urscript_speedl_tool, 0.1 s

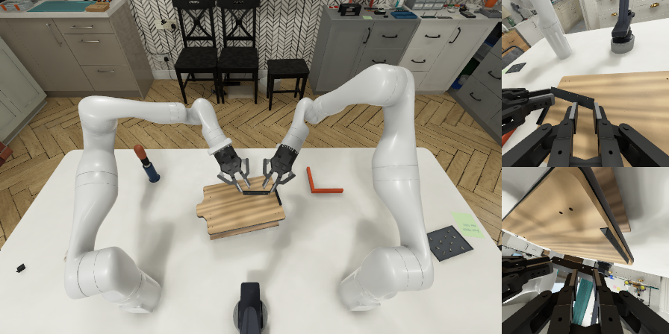R 70 678 474, -48 51 -71, 88 29 -38, 22. L -30 677 474, 51 51 -69, -86 29 -41, 23. Camera 1581, 0 77 63, 100 0 0

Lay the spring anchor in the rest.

speedl(in_tool([0.040, 0.002, 0.031, 0.02, -0.03, 0.06]), a=5) # right
rq_move(190) # right
speedl(in_tool([-0.033, 0.028, 0.014, 0.03, 0.05, 0.01]), a=5) # left
rq_move(189) # left
